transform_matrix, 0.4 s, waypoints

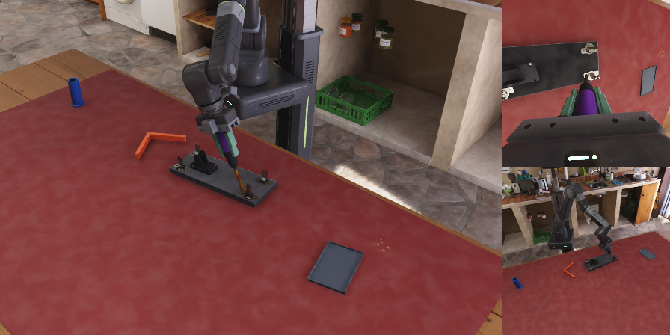R 391 481 143, -19 32 -93, -42 83 37, 30. Base. Camera 933 1578 971, -40 -71 -59, -87 49 0
matrix: -0.887 -0.423 -0.186 0.391 -0.462 0.828 0.318 0.481 0.020 0.368 -0.929 0.143; gripper: 0.030
base: 0.000 0.000 0.000

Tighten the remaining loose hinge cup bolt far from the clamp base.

matrix: -0.891 -0.430 -0.145 0.386 -0.454 0.854 0.256 0.489 0.013 0.294 -0.956 0.145; gripper: 0.000
base: 0.000 0.000 -0.001
